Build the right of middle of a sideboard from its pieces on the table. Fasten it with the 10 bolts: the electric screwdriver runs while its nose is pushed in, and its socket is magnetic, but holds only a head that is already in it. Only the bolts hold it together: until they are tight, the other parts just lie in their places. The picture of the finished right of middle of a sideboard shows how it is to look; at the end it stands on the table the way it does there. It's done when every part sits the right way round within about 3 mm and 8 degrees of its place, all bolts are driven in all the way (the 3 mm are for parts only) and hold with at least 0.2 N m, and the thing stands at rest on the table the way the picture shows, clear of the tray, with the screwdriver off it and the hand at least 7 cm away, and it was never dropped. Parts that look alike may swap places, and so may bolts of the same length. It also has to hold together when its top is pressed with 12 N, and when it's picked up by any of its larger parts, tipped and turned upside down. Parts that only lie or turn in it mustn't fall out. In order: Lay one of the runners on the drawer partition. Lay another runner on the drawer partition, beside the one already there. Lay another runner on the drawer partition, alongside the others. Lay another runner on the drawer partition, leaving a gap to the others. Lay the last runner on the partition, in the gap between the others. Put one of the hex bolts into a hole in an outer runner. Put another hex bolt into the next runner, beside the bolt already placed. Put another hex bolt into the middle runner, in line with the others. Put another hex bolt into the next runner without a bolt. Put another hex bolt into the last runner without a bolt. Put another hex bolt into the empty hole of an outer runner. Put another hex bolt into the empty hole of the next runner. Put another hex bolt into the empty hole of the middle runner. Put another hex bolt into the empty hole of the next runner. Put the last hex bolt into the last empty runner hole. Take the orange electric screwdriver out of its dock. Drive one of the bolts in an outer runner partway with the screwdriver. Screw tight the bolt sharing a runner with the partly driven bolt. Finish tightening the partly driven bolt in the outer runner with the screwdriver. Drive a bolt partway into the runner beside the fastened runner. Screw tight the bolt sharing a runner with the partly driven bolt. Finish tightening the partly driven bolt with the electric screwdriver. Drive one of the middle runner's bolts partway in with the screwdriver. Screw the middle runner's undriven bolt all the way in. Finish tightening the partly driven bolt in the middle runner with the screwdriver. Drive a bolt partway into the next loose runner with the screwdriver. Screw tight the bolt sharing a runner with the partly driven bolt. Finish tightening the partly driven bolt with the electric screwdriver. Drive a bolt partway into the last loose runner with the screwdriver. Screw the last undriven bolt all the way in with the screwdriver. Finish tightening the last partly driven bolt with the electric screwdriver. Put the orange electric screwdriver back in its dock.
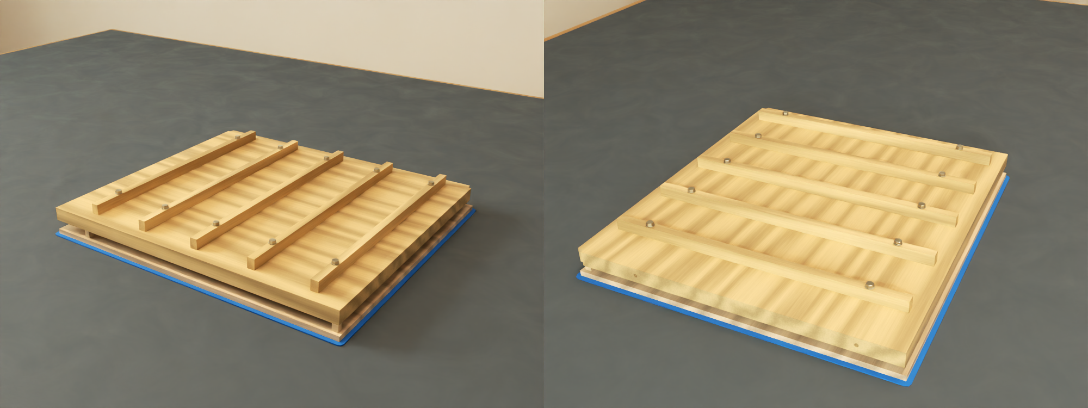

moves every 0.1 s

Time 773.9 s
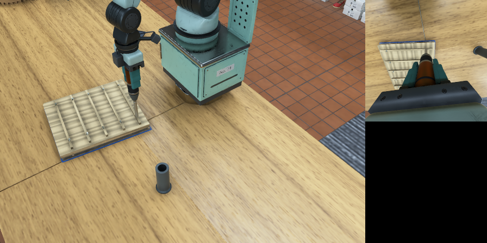C547 R460685466500600499557499418035e486553492

R500503500
hold
R500503500
hold
hold
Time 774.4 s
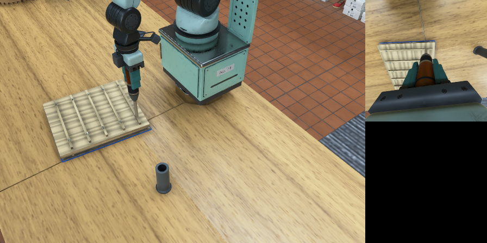C547 R460685466500600499557499418035e486553491

R500503500
hold
hold
hold
R500503500
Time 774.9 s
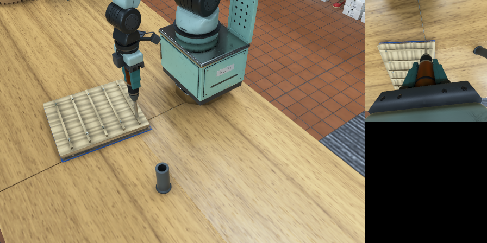C547 R460685466500600499557499418035e486553491

hold
hold
hold
hold
hold
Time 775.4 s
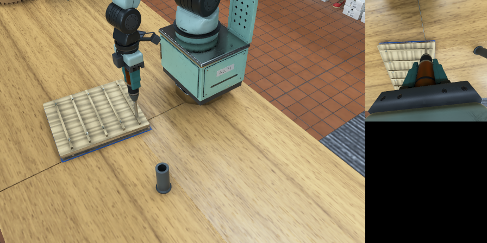C547 R460685466500600499557499418035e486553491

R501503500
hold
hold
hold
hold
